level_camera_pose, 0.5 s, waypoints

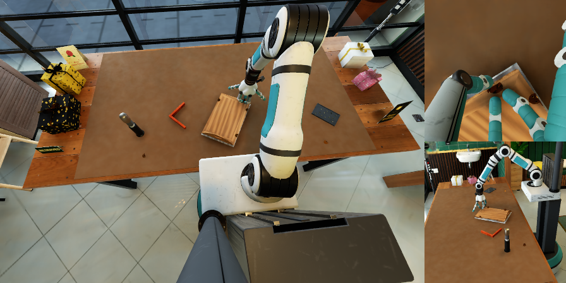R 202 797 612, 0 100 -1, -38 -1 -92, 21, tips 0 -18 146, 113 -37 129, 11 15 146, -11 15 146, -113 -37 129. Base. Camera 836, 0 93 38, 100 0 0
R551699403500600499462499408021t500500500i500500500m500500500r500500500l500500500 B500500500

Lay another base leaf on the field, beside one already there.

R548694403500600499462499408026t500497500i500500501m501502500r499502500l501500501
